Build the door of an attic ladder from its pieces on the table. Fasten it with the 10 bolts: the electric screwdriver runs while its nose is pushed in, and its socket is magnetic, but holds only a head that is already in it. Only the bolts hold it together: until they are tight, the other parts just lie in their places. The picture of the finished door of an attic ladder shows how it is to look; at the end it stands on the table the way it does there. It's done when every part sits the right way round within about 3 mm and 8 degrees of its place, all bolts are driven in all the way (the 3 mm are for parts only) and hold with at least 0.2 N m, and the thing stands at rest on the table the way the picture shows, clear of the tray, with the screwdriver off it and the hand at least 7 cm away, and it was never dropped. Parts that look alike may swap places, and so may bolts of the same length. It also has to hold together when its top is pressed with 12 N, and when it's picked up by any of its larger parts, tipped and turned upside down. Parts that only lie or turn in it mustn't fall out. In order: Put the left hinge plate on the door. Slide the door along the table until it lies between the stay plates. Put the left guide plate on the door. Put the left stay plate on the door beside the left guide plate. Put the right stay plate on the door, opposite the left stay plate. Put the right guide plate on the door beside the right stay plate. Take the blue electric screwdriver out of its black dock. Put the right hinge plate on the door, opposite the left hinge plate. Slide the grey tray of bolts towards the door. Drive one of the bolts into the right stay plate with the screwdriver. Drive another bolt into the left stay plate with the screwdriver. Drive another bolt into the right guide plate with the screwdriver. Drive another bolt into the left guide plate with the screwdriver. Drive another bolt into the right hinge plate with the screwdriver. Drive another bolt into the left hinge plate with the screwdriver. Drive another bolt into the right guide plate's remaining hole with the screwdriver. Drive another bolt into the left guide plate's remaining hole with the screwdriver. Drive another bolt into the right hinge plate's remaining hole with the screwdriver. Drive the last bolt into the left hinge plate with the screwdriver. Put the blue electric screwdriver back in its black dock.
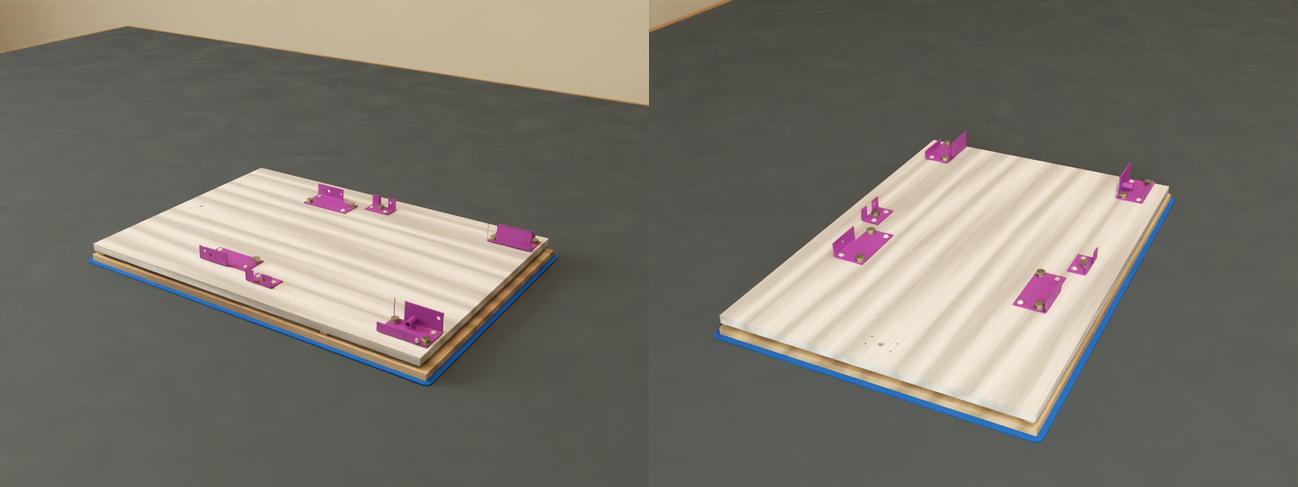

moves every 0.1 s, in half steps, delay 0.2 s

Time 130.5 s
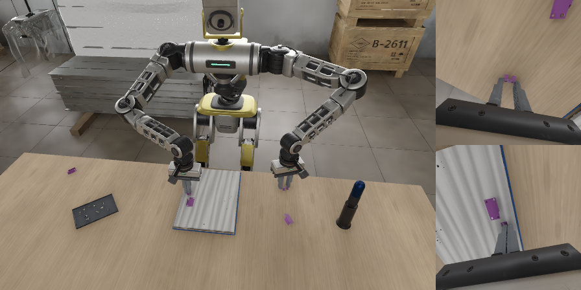C539 R464700430500600499401500513000e411637478 L558704437500600500402500478021e611612468

R502498496
R501504498
R500506500
R501504503
R500504504
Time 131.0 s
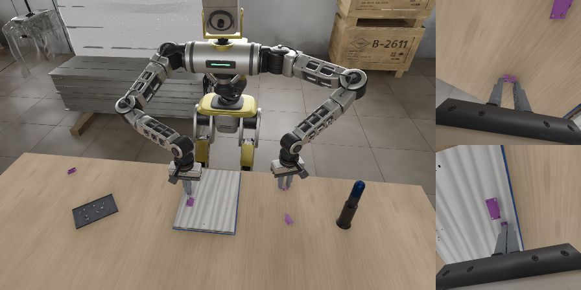C539 R465700430500600499401500513000e411637477 L558704437500600500402500478021e611612468

R499506506
R499506506
hold
R499508502
R498510499
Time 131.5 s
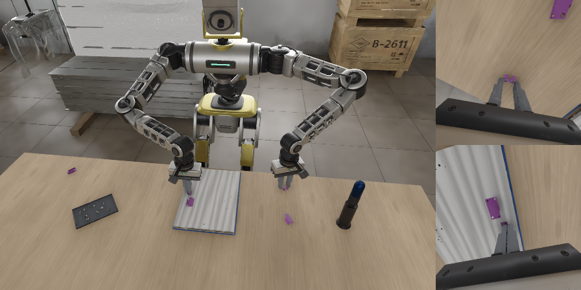C539 R465700430500600499401500513000e411637478 L558704437500600500402500478021e611612468

R498512499
hold
hold
hold
hold
hold
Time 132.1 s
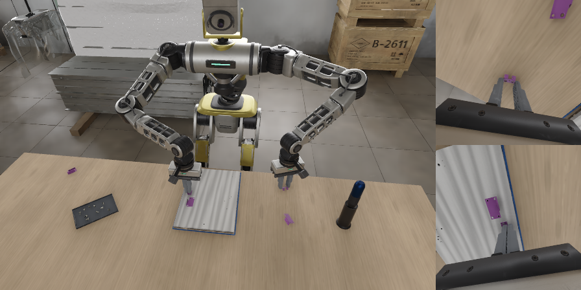C539 R465700430500600499401500513000e411637477 L558704438500600500402500478021e611612468

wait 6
R498510499
R500504500
R500498500
R499496497
R497496497
R497502497
R499506497
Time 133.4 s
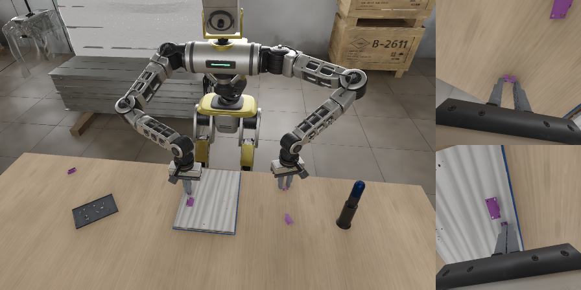C539 R465699430500600499401500513000e411637477 L558704437500600500402500478021e611612468

R502506501
R503504503
R500504504
R501504507
hold
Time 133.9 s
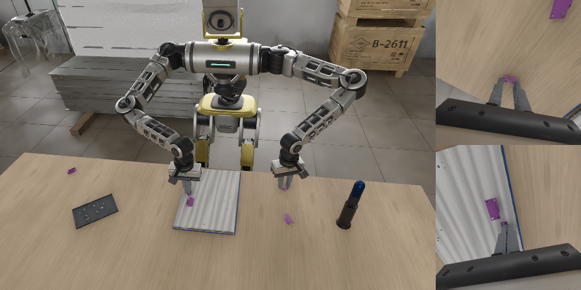C539 R464700429500600499401500513000e411637477 L558704437500600500402500478021e611612468

R500506504
R501508503
R501510498
hold
hold
hold
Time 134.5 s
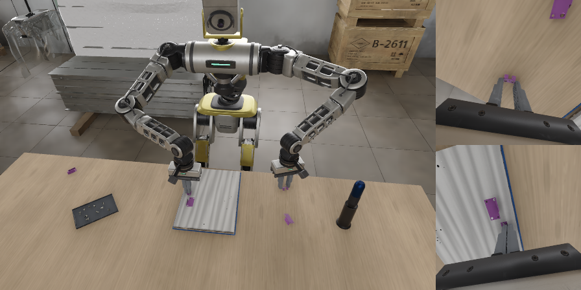C539 R464700430500600499401500513000e411637477 L558704437500600500402500478021e611612468

hold
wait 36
R500506500500500500514 L501490498
R500504500500500500508 L500470500
R500498500 L494446498501502503500
R500498500500500500507 L485426494499506506500
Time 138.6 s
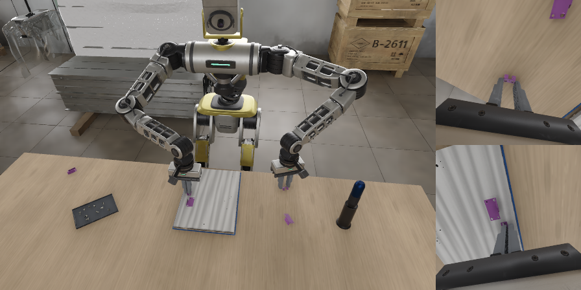C539 R464700430500600500401500513014e411637477 L558704437500600500402500478021e611611468

L472430488496518520500
R500498500 L458454486489538545500
R500494500 L452474486482554562500
R501482498 L454482484474554565500
R501472498 L459482484469548561500
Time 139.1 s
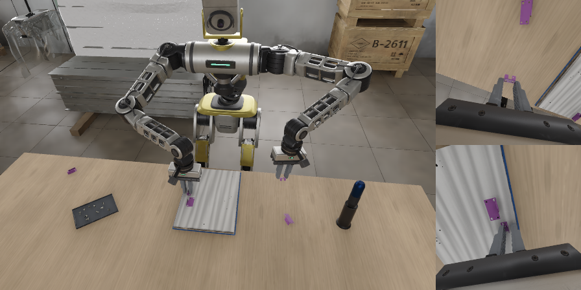C539 R464700430500600500401500513013e411637477 L552688435483599498402483493021e616608475

R505466498501496498500 L463482486467542555500
R516468498501482494500 L464482487463536554500e512534527
R528468497502466490500e507486490 L469480486460532552500
R534470497502458490500 L471478487459532550500e503546519
R537472494500446485500 L469476486452528549500
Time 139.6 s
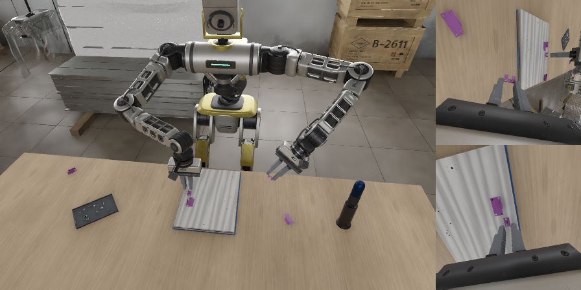C539 R466693429502600500400502508013e410635476 L541683432433574492431441541021e622614485

R538482497500436480500 L467480490448526554500
R540478493496430479504 L471474487445520557500
R546474494493420475500 L470472489440514557500e480572502
R551472494489410471500 L470474489438508558500
R556470492482404466500 L478478490449504547500
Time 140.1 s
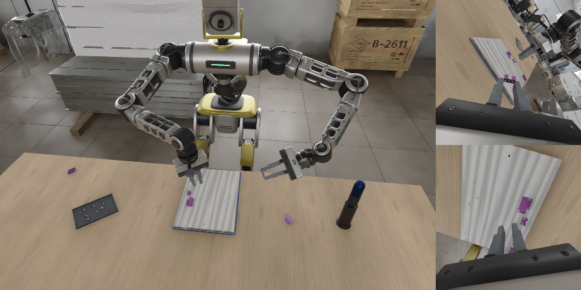C539 R476686428515599504411516458017e413632474 L533677429406532490473444578021e621626487

R558468492479402463500 L483482493463500534500
R560464493473402462500 L491490496479498519500
R560462493467402460505
R558460492462406457500
R556462492456408455500 L499500502
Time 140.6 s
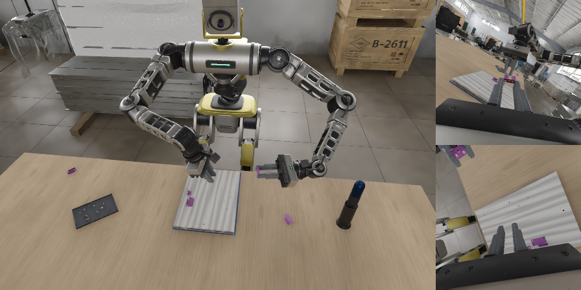C539 R490678426538592511481520404017e419632471 L528672427401490488491473596021e615642487

R556462492452412455500
R558462492448416453500
R558462492443418451500
R558464492440422452504
R559472495443434456500
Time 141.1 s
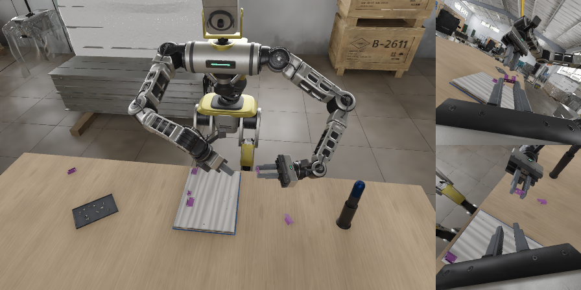C539 R506668424560578518558473423022e427634469 L528672427401490488491473596021e615642487

R559484500448446460500
R549502504467466475500
R536516507487488490500
R522516505
hold
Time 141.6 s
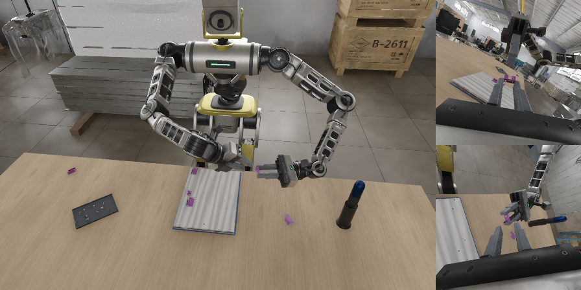C539 R521662423574563523566427484026e438637468 L528672427401490488491473596021e615642487

R500500500500500500500
hold
R500500500
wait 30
R502502501500500500486
R513512506
R526520509
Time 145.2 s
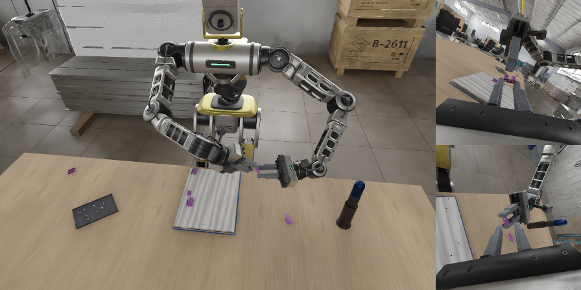C539 R523664424575562523566426485026e439638468 L528672427401490488491473596021e615642487

R528522510
R523516508
R514508504
hold
hold
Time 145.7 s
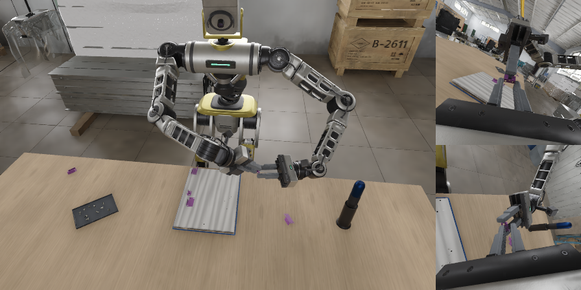C539 R529668426575562523566426485012e443640469 L528672427401490488491473596021e615642487

R498500499500500500488
hold
hold
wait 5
L500500500500502500515
hold
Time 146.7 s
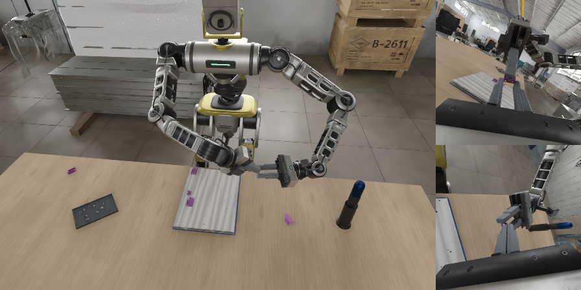C539 R529669425575562523566426485000e443640469 L528672427401490488491473596021e615642487

hold
hold
hold
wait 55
R490492498 L516502503
R476482496499500502500 L538506503500500500503
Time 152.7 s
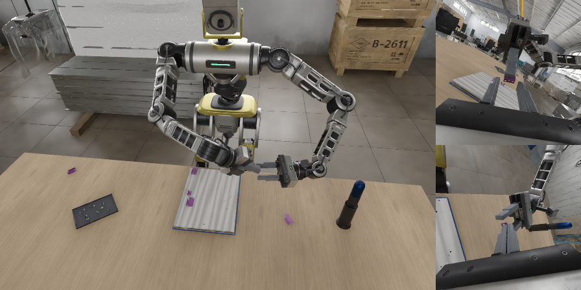C539 R529669425575562523566426485000e443640469 L528672427401490489492473596036e615642487

R459502493494502524500 L560514498500500485500
R449540491488504553500 L574524486503500464507
R447566492481506573500 L562532473507500440500
R450574494479506578500 L535540459508502421500
R453570497479506574500 L520540450509502414507
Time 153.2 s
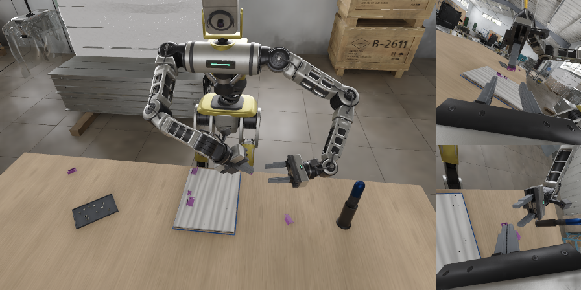C539 R521671424562576519578439487000e440635467 L539675426401502489489474596046e618637489

R459564495481508564500 L521538448508500412500
R462556497483506554500 L524538449508500412508
R470546498488504536500 L528538447508502406500e456466420
R477534497 L531536444511502400505
R486520498498500504500 L536536443509500404500
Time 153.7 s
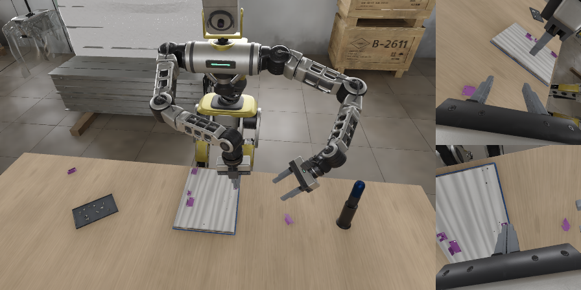C539 R510688423506600501599494487000e448628465 L546685414429570493473482595061e617625479

L534540447507500414500
R501502503 L526542461506500441500
L512540477503500473500
L505530493
L500514500
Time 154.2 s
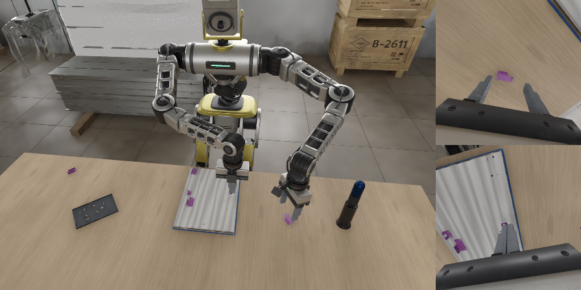C539 R506693423499600499599501487000e448629465 L554695400497600500467499594066e596620457

hold
hold
hold
hold
hold
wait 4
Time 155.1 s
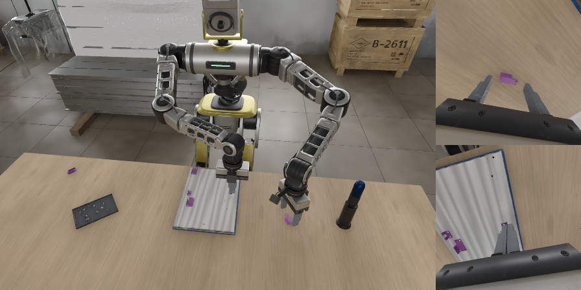C539 R506693423499600499599501487000e448630465 L554699399500600500467500594066e594622455

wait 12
R500504500 L500504500500500500488
R500516500 L500516500500502500500
R500526500 L499526502
R500528500 L499528502
R500522500 L501522498
R500514500 L501512498
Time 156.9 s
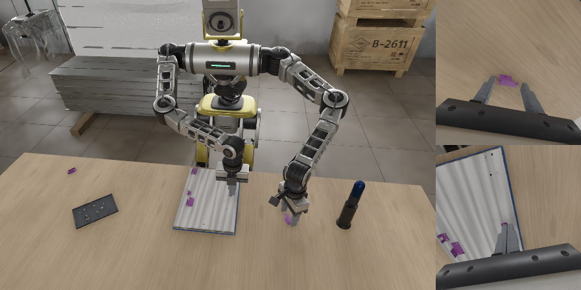C539 R506697423499600499599501487000e449631465 L554703399500600500468500595054e593624455

R500508500 L502504501500500500460
R501504498 L502500501500500500460
R500502496 L502500501500500500490
R500502496 L500500500500500500490
R500502496 L500500500500500500490
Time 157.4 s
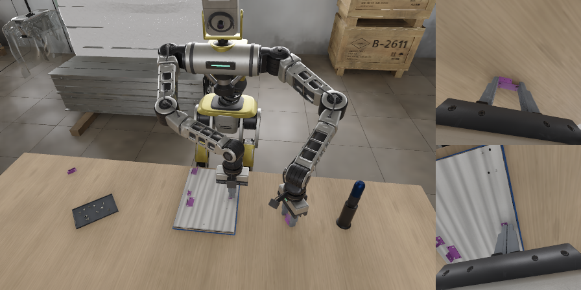C539 R506700423499600499599501487000e450632466 L554705399500600500468500595041e593625455

hold
R500504496
R499506497
R500506500
hold
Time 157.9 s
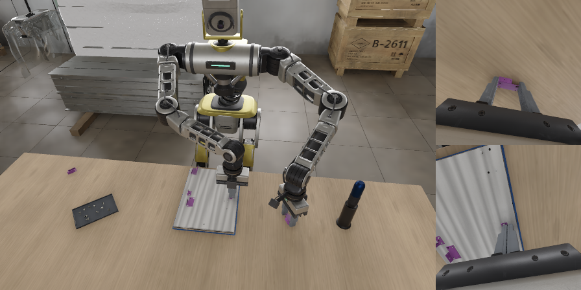C539 R506700423499600500599501487000e450632466 L555705399500600500468500595042e593625455

R500506500
hold
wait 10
R500506500500500500514
R500504500500500500508 L500482500
R500502500500500500513 L500460500
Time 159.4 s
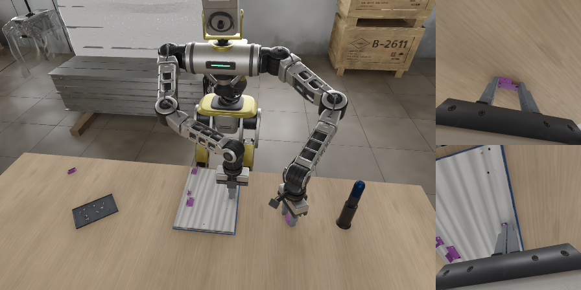C539 R506700423499600499599501487000e450633466 L554705399500600500468500595042e593625455

R500496500 L494436504501500503500
R499496502 L484424511502502510500
R499498502 L459436524504506541500
R500496500 L432454536507512579500
R500484500 L419462541505516603500
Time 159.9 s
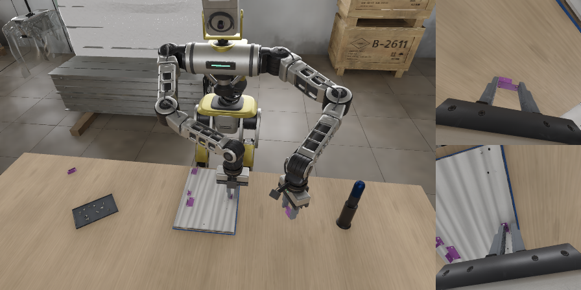C539 R507700423499600499599501487013e450633466 L553693400497600500468499595042e596620456

R500468500 L415462539503516608500
R499452493501502487500 L419460541500512611500
R500440485499502471506 L428456541498508610500e505572539
R503432484500504445500e415510509 L436454536496506605500
R511420485501506422507 L441456531494502598500
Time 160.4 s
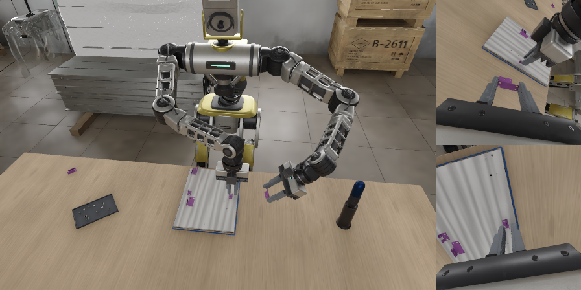C539 R507693422502600499599497486013e447630465 L533681411424564510493477597042e607630468

R508414486503508408500 L455468524496500579500
R508406486505508404500 L471478516497498557500
R515420487504506417500 L485490509499498532500
R525442487504504432500
R532474492501502457500
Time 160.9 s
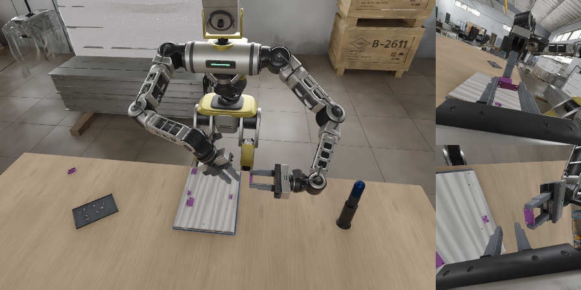C539 R508672419565576498574436481026e424638472 L520671418401493511512482598042e601649474

R532502497
R522510499
hold
hold
hold
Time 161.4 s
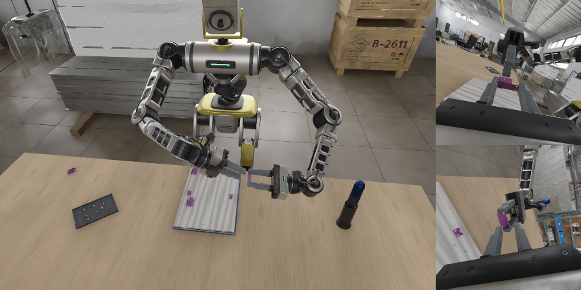C539 R515666417586551497549415479026e425646476 L520671419401488511513483598042e600651475

hold
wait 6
R500500500501500498500
hold
hold
hold
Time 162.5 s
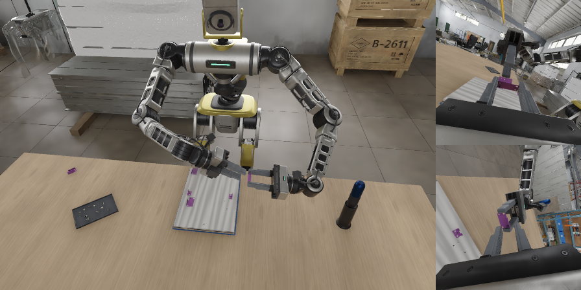C539 R515666417586551497549415479026e425646476 L520671419401488511513483598042e600651475

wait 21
R503500499500500500486
R513508499
R529516499
R533520499
R527514499
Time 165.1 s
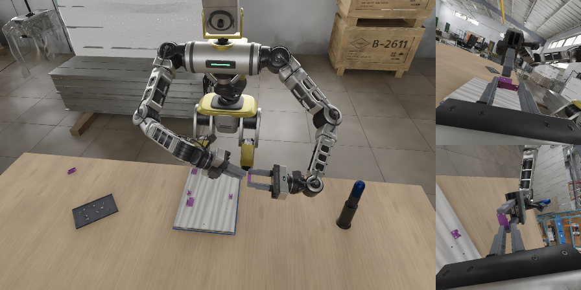C539 R517667416586551497549415479012e426647476 L520671419401488511513483598042e600651475

R515508500
hold
hold
R500500500500500500488
hold
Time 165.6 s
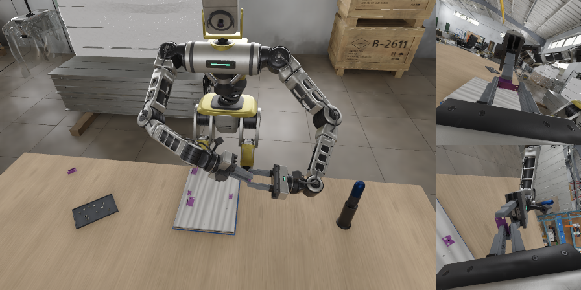C539 R522670416586551497549415479012e430648475 L520671419401488511513483598042e600651475

hold
hold
hold
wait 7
L500498500501500503515
hold
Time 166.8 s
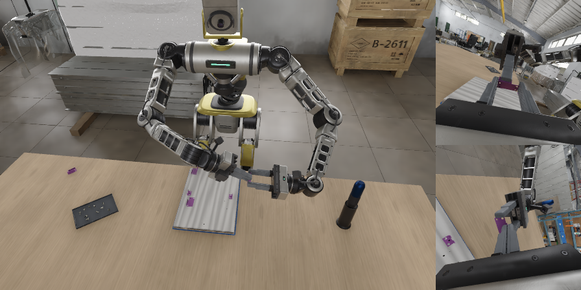C539 R522670416586551497549416479000e430647475 L520671419401488510512483598042e600650475

hold
hold
hold
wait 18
R496498498 L504500500500500500504
R483490499499500502500 L520502498
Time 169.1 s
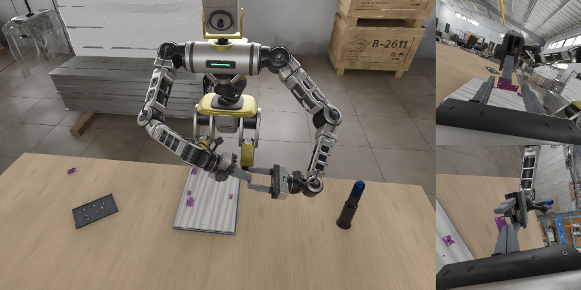C539 R522670416586551497549415479000e430648475 L520671419401487510513483598057e599651475

R466488498500500509500 L542502499499500497500
R458516497498498539500 L563502501497500492497
R459550493497494573500 L572498510496502483500
R463568490498494591500 L560482533493502466500
R464572488498494595500 L539466556490500452500
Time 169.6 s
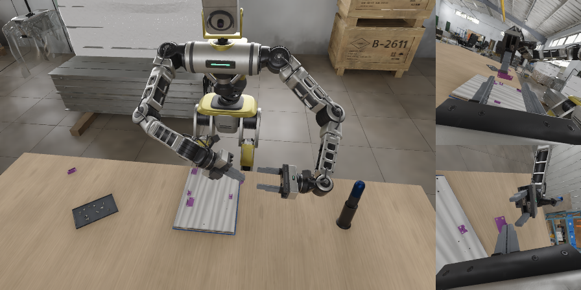C539 R515671416575566497564426480000e427644474 L529671419401492511512484598058e602649476

R462570488498492591500 L538456562487500440500
R463564486498492584500 L554454552485504430500
R471550487499496556500 L574458526483504423500
R482536490500498526500 L589464497485504424500
R489524495 L595468476487506429500
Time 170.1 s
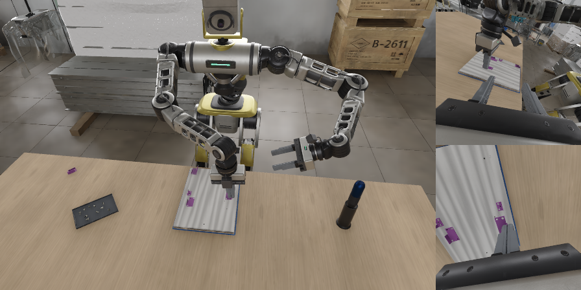C539 R505689413505600500599495486000e449627464 L543661431410543510507490599058e622625488

R498512499 L597472464488506432500
L595476452490506439500
L591480441493506447500
L586486433495506456500
L583490429495506461500e468494443
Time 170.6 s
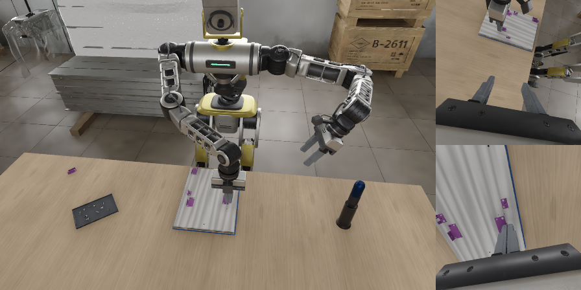C539 R503693412499600500599500486000e456627465 L568654423452587505507499600058e623616487

L581492429496504463500
L579490428495504465500
L573492432497506468500
L567494437498506471500
L550496450498504475500
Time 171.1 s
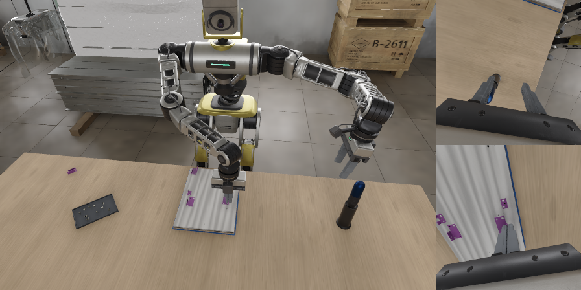C539 R503693412500600500599500486000e456627465 L591651404484599501510500599058e615615473

L534496462499504482500
L518500479500502491500
hold
R500500500
L498500499
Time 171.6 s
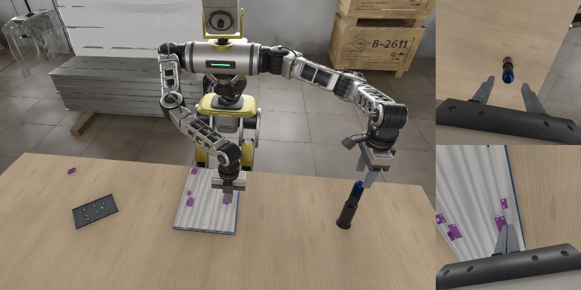C539 R503693412500600500599500486000e456627465 L601649394500600500513500599058e607612464

hold
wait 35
L500502500500500500495
R500512500 L500520500
R501526498 L501544498500500500495
R503530499 L501568498
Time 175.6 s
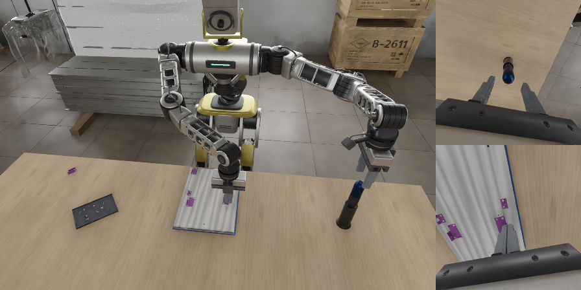C539 R503693412500600500599500486000e456627465 L601650394500600500513500599053e607612464

R500524500 L503582499500500500494
R499518502 L502578501
R499512502 L502566501
R499506497 L502548501
R498502495 L499536502
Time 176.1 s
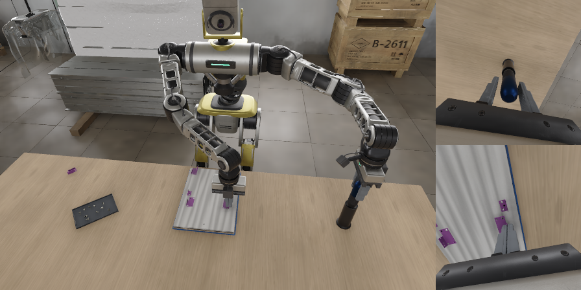C539 R503699412500600500599500486000e458630466 L601666394500600501513499599042e607618465

R498502495 L500520500
R498502495 L500508500
hold
hold
L500502500500500500460
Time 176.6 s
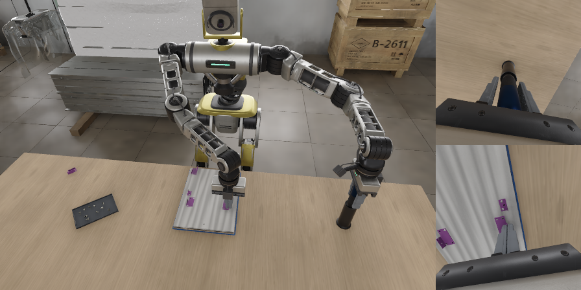C539 R503700411500600500599500486000e460630467 L601674394500600500513500599042e607621466

L500502500500500500460
L500502500500500500464
R498502495
hold
R499504497
R500506500
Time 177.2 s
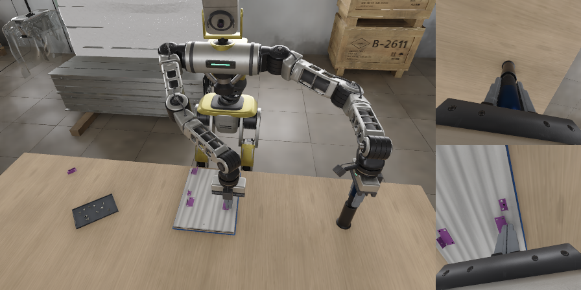C539 R503700411500600500599500486000e460630467 L601674394500600500513500599031e607621466

R500508500
hold
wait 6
R500506500
hold
hold
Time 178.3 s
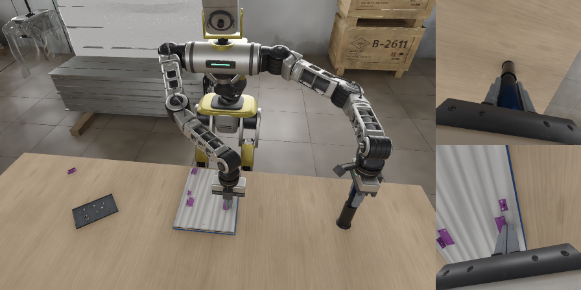C539 R503700411499600500599501486000e460630467 L601674394500600500513500599031e608621466

hold
R501502498
R501496498
R500494500
R499496502
R497502501
